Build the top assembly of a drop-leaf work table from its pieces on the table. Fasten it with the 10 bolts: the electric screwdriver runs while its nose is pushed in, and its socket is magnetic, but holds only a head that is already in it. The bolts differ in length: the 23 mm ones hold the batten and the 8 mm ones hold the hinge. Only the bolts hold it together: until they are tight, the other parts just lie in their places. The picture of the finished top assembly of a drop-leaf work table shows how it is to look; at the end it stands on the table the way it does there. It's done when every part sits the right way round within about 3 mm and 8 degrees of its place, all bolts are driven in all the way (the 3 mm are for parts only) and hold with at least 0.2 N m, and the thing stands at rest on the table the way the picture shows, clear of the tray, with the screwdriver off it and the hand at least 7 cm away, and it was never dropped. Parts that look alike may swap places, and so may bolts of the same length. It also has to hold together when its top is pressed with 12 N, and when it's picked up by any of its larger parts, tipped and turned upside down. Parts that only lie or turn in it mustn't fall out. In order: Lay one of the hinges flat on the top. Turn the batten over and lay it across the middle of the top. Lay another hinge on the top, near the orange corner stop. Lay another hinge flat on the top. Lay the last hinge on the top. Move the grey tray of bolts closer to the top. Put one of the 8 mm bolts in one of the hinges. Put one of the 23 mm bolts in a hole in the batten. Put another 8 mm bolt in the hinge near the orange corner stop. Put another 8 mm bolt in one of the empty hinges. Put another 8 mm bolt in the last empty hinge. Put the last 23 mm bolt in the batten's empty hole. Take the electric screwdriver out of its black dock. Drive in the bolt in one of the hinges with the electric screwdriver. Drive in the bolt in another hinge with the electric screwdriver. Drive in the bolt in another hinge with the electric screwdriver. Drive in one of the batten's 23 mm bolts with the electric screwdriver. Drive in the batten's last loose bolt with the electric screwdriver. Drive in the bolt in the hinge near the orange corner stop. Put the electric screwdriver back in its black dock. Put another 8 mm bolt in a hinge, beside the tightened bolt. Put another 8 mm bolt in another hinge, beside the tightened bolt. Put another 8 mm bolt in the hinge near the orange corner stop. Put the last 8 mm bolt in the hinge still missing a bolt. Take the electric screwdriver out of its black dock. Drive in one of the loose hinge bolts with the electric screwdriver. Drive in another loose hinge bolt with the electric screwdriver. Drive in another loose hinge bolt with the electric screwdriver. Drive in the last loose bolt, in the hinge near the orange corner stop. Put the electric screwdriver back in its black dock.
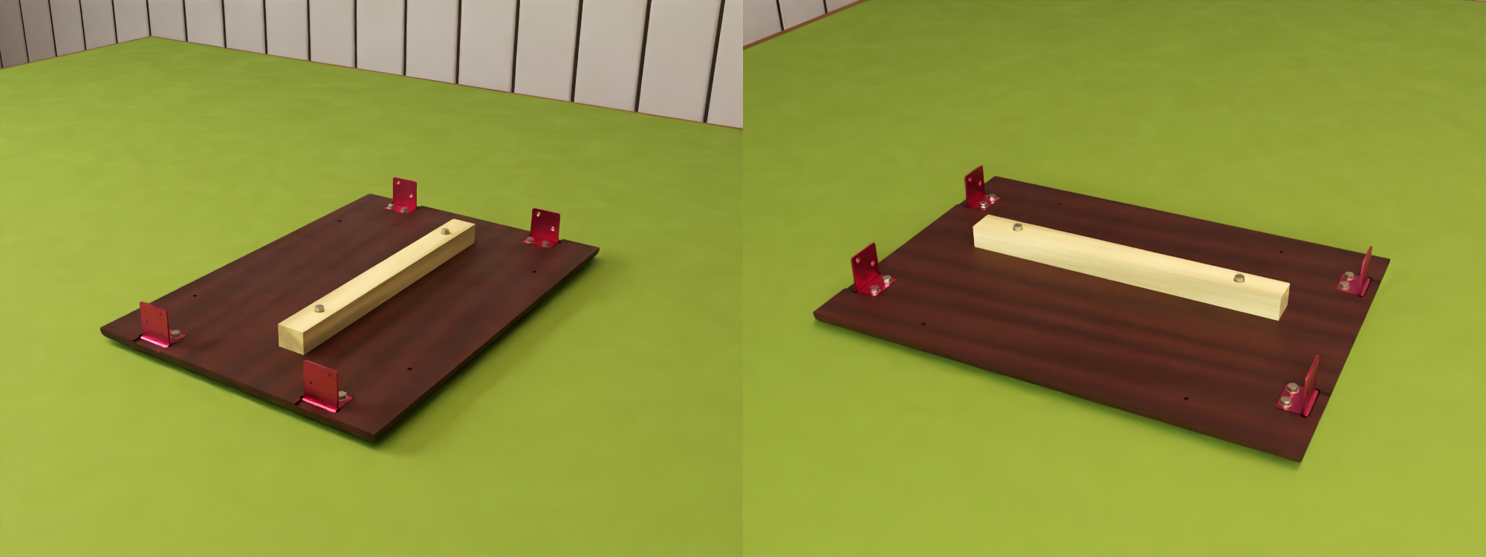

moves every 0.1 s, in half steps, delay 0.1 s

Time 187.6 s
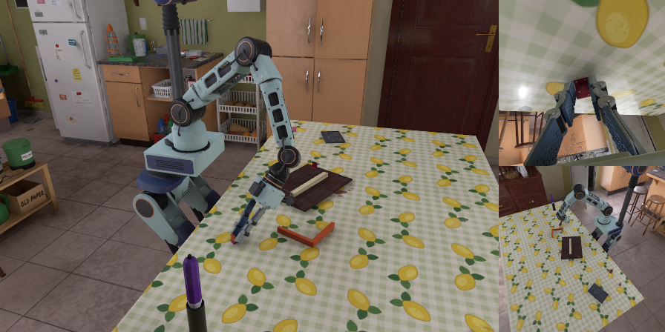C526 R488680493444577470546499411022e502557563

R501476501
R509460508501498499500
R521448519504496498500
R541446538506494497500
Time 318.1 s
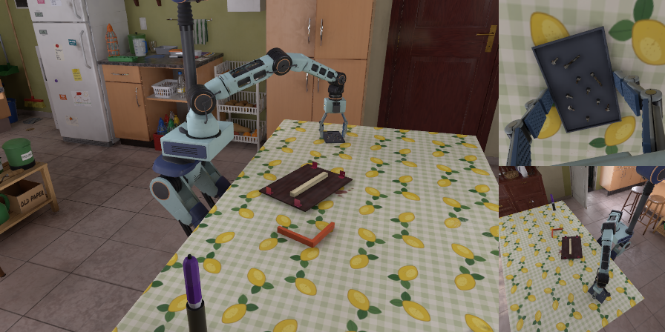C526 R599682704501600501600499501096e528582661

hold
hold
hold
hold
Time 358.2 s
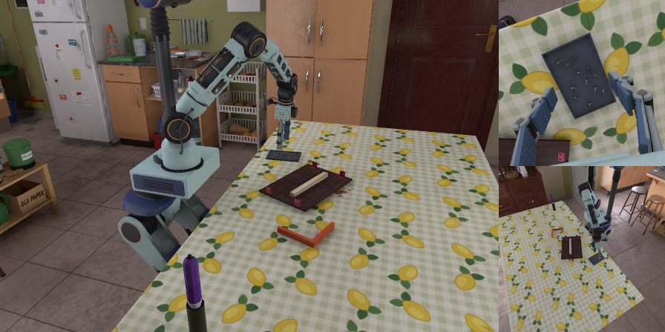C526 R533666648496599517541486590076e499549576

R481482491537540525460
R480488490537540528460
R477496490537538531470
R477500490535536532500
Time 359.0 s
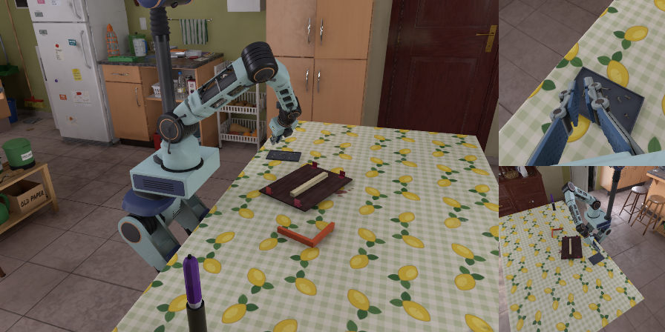C526 R524664644482570569590482540010e506559535

R490534496529522537500
R494534497521516530500
R497530500512508516500
R499524499
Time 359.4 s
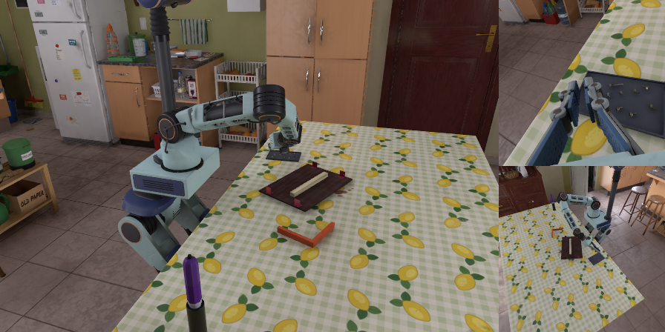C526 R522671643479550584597500525010e513584517

hold
R500504500
hold
hold
hold
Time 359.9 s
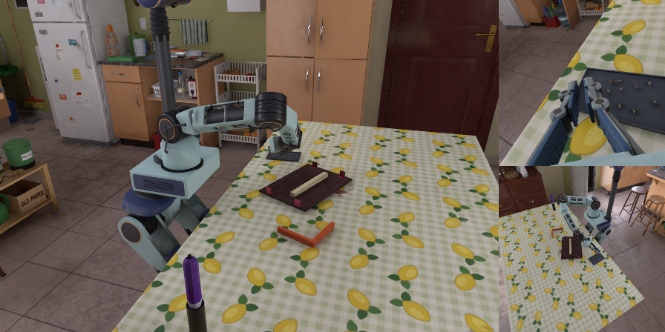C526 R522673643479549584597500525010e514589516

hold
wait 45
R500504500
R500512500
R500516500
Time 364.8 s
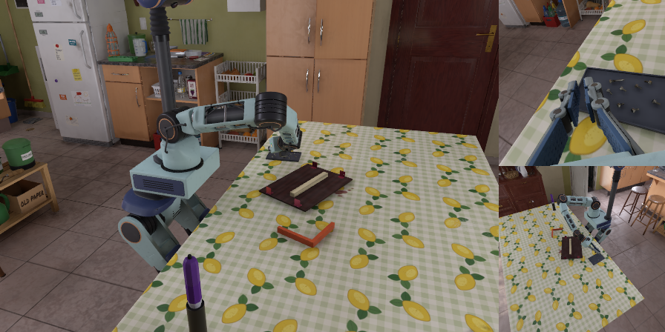C526 R522674643479550584597500525010e514589516

R500516500
R500514500
R501514501
R500514503
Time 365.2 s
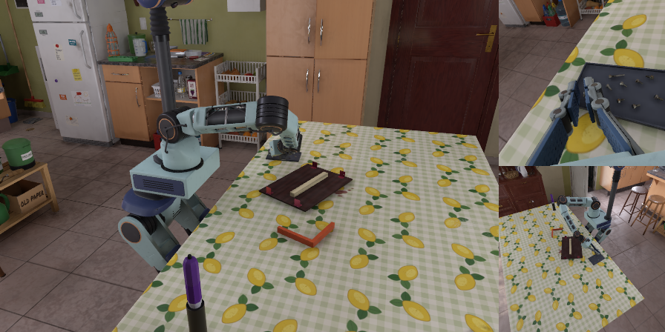C526 R522677643479550584597500525010e515592516

R499514501
R500510500
R501506499
hold
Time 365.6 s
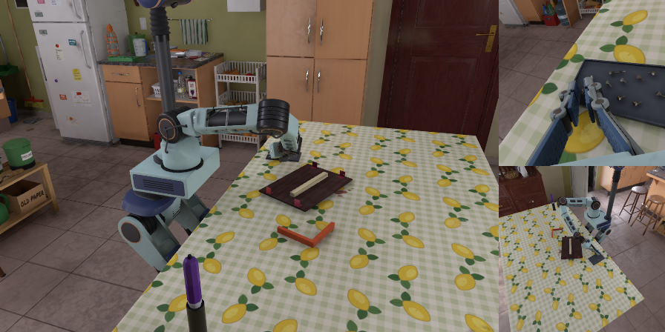C526 R522680643479549584597500525010e515594516

hold
Re498514490
hold
hold
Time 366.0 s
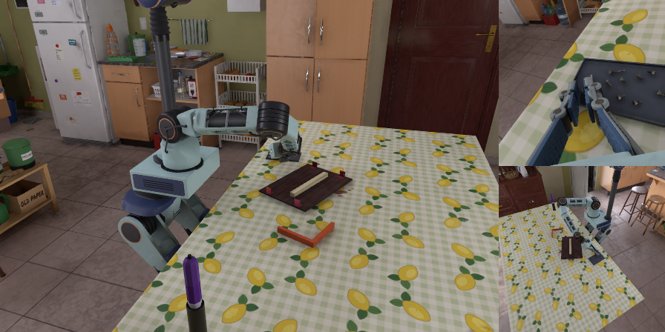C526 R522680643479550584597500525010e515596515

R499500501500500500490
hold
hold
hold
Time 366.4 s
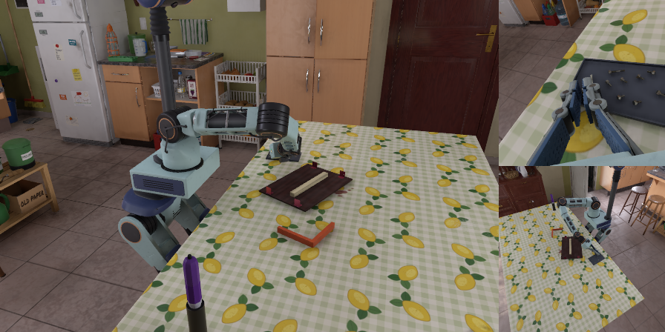C526 R522680643479550584597500525006e515596515

hold
hold
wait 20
R500492500
R500480500499500501500
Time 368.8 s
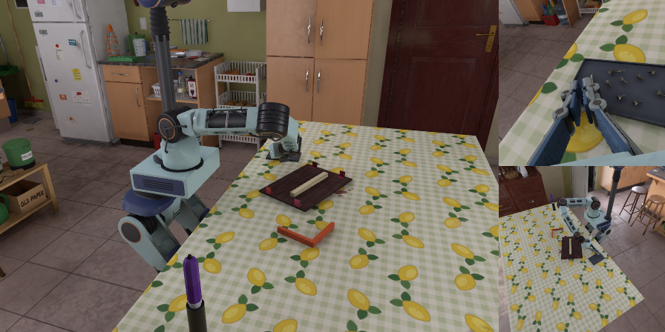C526 R522680643479550584597500525005e515596515

R501466487493502505500
R502452472486504506500
R502448448476508511500
R501454425467512516500
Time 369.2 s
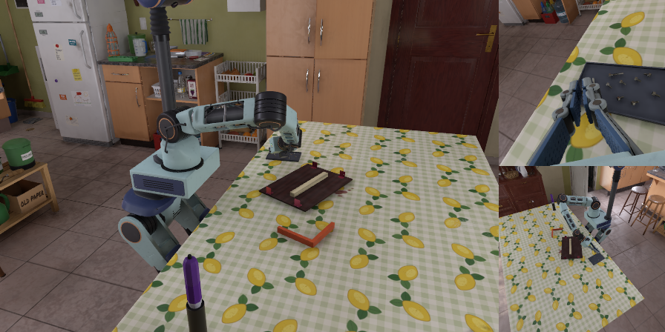C526 R522673640479553582597504523006e512586515

R502464412461514519500
R502472407454518520500
R502480409453522519500
R502484409450524516500
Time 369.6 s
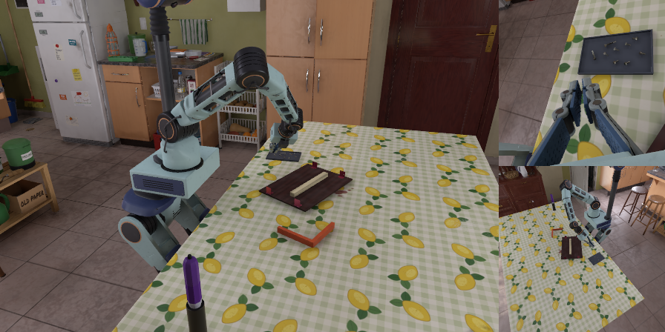C526 R522665622479572567598521508006e499557522

R500490411448526515500
R500492411447530514500
R500494411448530509500
R500498411449530505500
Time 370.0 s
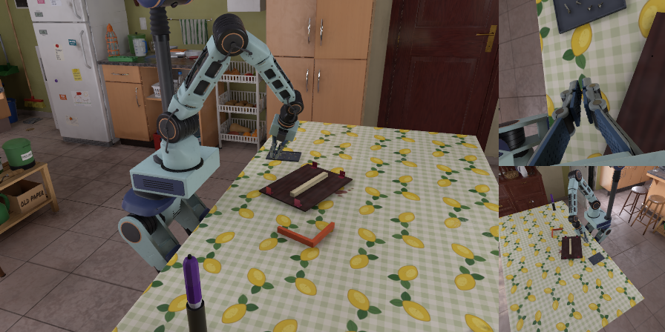C526 R522662603481589541593530478006e484538538

R499506409449532502500
R499510407452532499500
R499518407457530496500
R496526404459528495500
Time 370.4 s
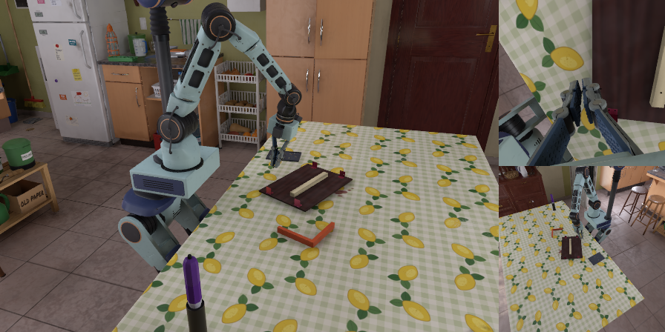C526 R521663583485598511583519448005e476531550

R494538421467522494500
R492546444476514494500
R493544466486508498500
R494532483
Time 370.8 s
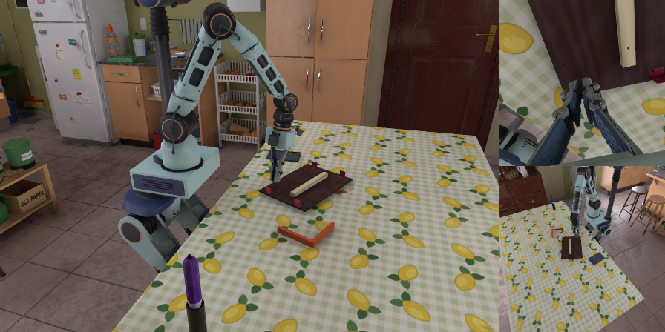C526 R520671566488599490573502432005e478532554

R497518494
hold
hold
hold
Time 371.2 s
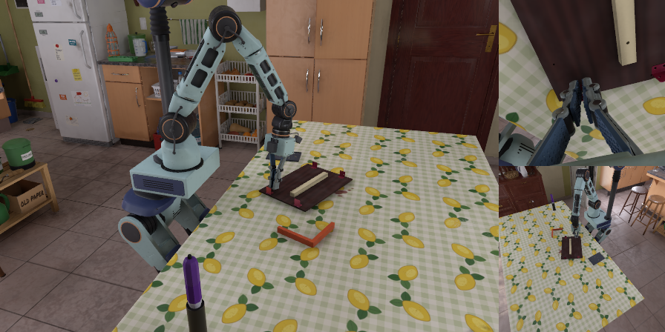C526 R519675564488598487572500431005e481534555

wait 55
R499502499
R499504499
R499506499
R499508499
R499508499
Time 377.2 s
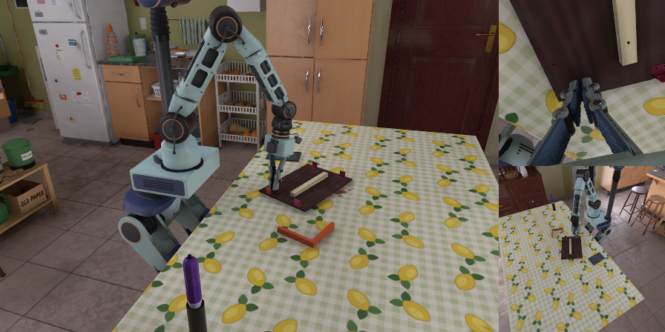C526 R519676564488598487572500431005e482534554

R500506500
R500504500
hold
R501502499
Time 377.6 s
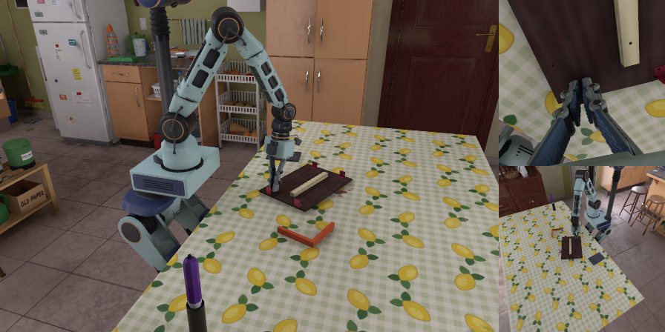C526 R519677564488598487572500431005e483534555

R500502500
hold
hold
hold
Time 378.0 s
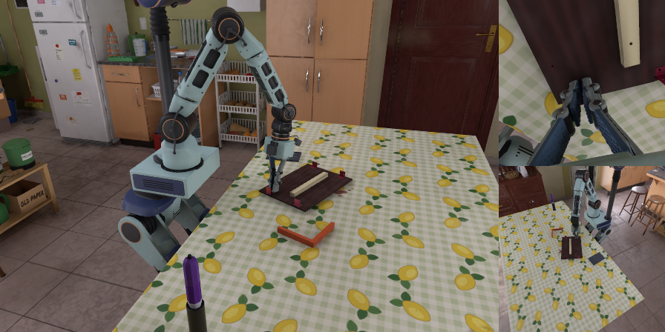C526 R519678564488598487572500431005e483535555

R500502500
hold
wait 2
R500502500
R500504500
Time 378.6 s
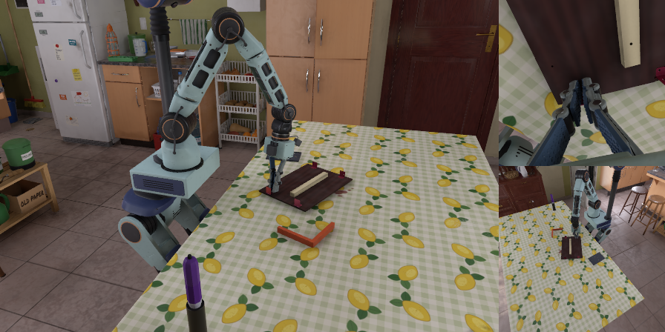C526 R519678564488598487572500431005e483535555

hold
hold
hold
hold
Re498500509
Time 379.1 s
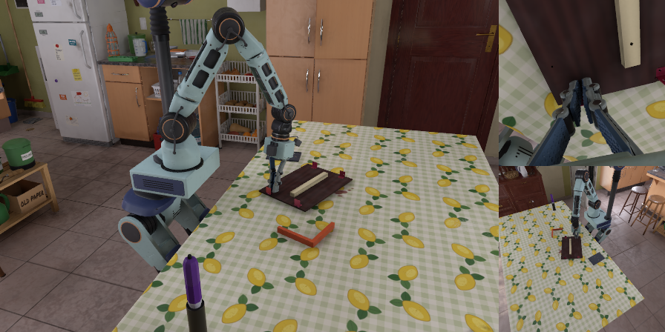C526 R519678564488599487572500431005e484535555

hold
hold
hold
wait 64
R500502500500500500514
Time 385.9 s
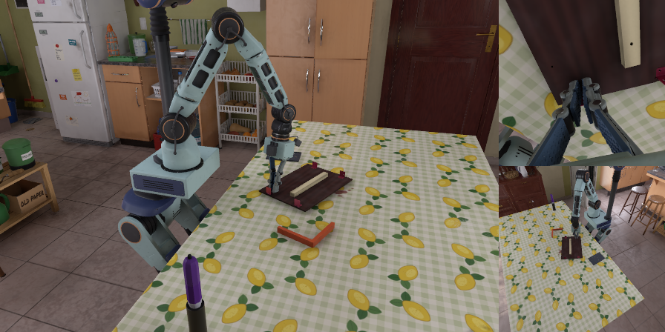C526 R519678564488599487572500431005e483535556

R500500500500500500504
hold
hold
hold
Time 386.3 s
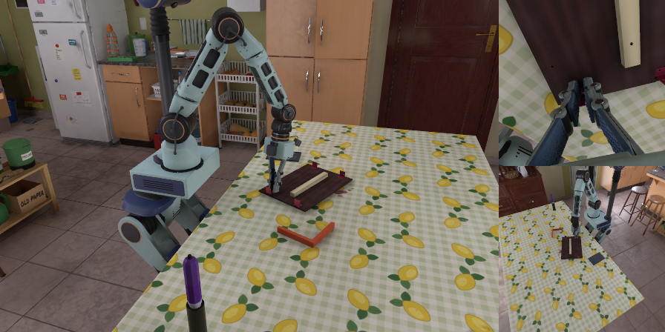C526 R519678564488599487572500431010e483535556

hold
R503496500
R503484500
R502466507503498500500
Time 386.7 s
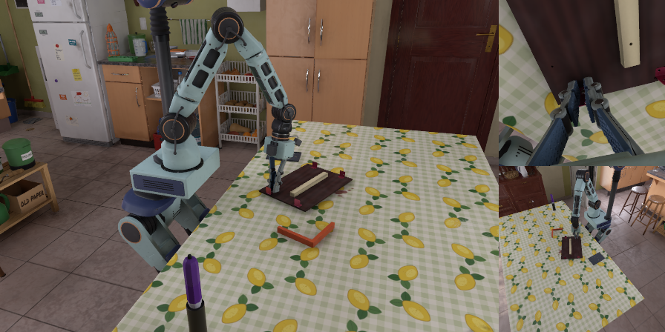C526 R519677564488599487572500431010e483535556

R504448517506496500500
R506444541513490501500
R507452572524482503500
R507464593534476504500
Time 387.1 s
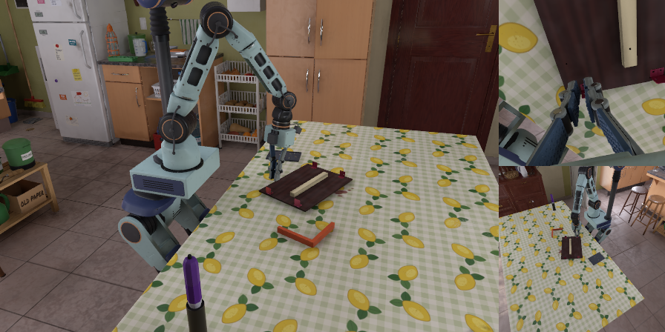C526 R520668568489599492575503434010e475531555

R504476599538474503500
R504484602544472499500
R506490600547470497500
R506496600548470492500
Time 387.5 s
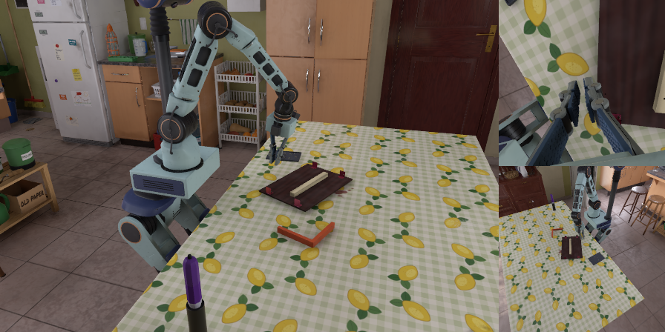C526 R521661592488597520587520456010e474530552

R504500599549470491500
R503504598549470488500
R504508596549472485500
R504510599549476482500
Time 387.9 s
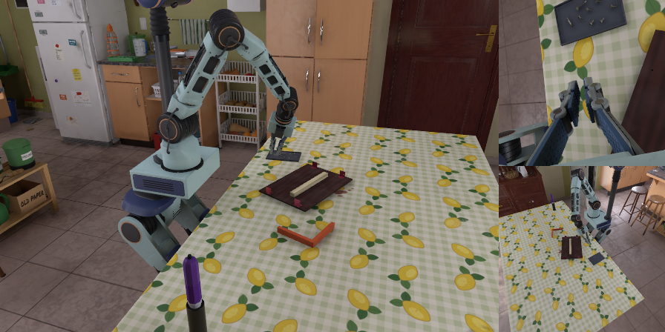C526 R522661611487588546595524481010e483536541

R506514600547478481500
R504520599543480480500
R504530602540484480500
R504538588533488482500
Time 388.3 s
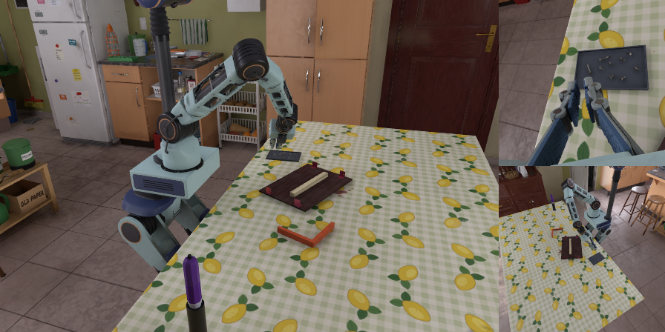C526 R524665635488568572599510507010e500556527

R501548564526492486500
R499546537515496492500
R499536516507500495500
R499522504
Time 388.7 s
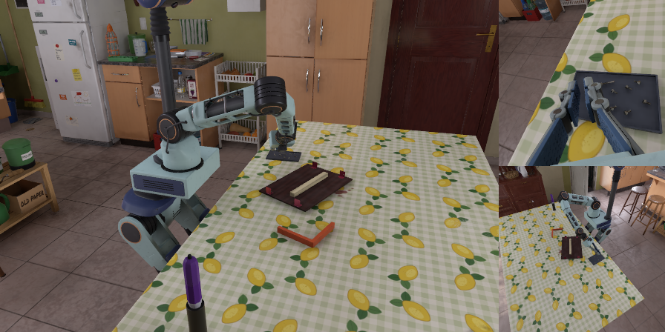C526 R525674647489557581599500513010e514580522

R500510500
hold
hold
hold
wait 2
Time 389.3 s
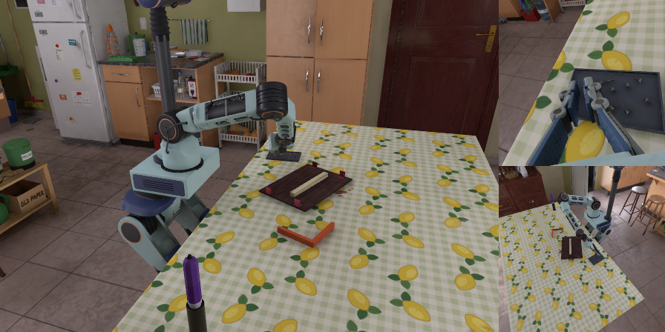C526 R524676647490557582599499513010e515584521

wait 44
R500502500
R500508500
R500512500
R500512500
R500512500
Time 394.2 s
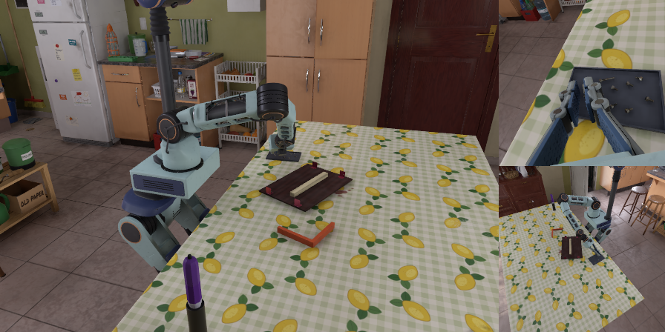C526 R524677647490557581599499513010e515585521

R500512500
R500510500
hold
hold
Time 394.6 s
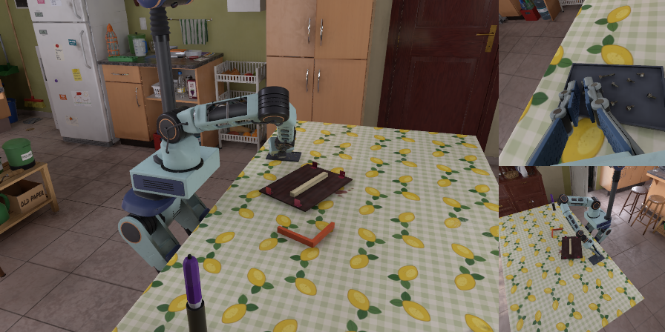C526 R524679647490557582599499513010e516587521

hold
hold
Re500510494
hold
hold
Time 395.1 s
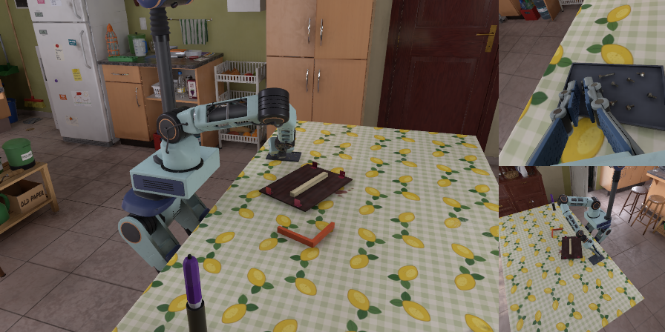C526 R524680647490557581599499513010e516588521

R500500500500500500490
hold
hold
hold
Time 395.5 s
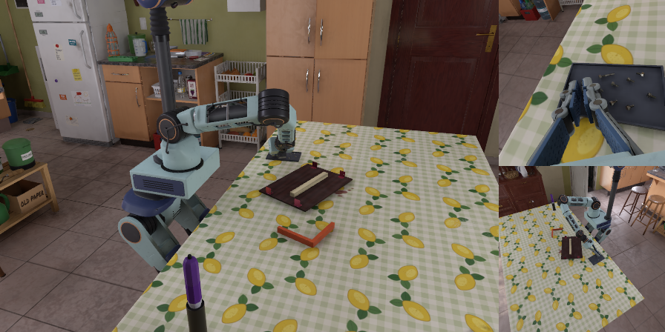C526 R524680647490557582599499513007e516588520

hold
hold
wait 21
R500492500
R501480499
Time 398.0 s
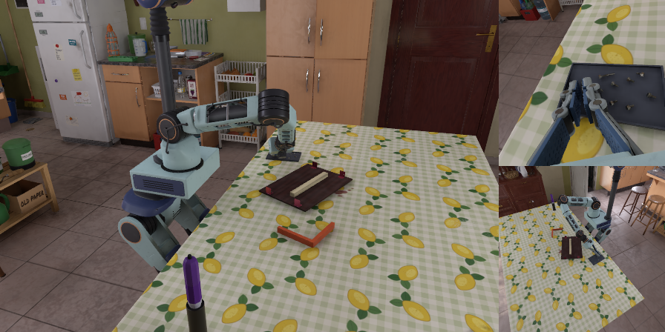C526 R524680647490557582599499513006e516588520

R509468487493498493500
R520458472485496486500
R531458458476494478500
R541464443468494473500
